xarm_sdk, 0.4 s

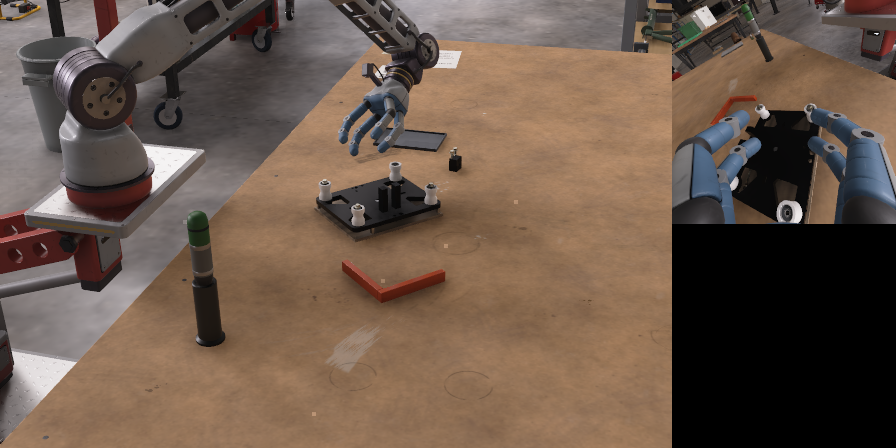R 716 263 128, -20 -87 -46, -87 37 -34, 68, tips 18 -46 147, 18 38 147, -18 37 147, -18 -37 147. Base. Camera 1271 -1524 928, -29 84 -46, 95 31 -4
arm.set_servo_cartesian([716.0, 262.7, 128.1, -143.7, -55.5, -144.5])
arm.set_gripper_position(459)
arm.move_thumb(18.5, -46.2, 147.0)
arm.move_index(18.4, 37.9, 146.8)
arm.move_middle(-18.4, 36.9, 146.8)
arm.move_ring(-18.4, -36.8, 146.7)
base.move(0.0, 0.0, 0.0)

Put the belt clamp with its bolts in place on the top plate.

arm.set_servo_cartesian([744.8, 293.2, 127.3, -149.2, -41.2, -151.1])
arm.set_gripper_position(301)
arm.move_thumb(18.5, -31.0, 147.0)
arm.move_index(18.4, 27.5, 146.9)
arm.move_middle(-18.4, 26.8, 146.9)
arm.move_ring(-18.4, -26.8, 146.8)
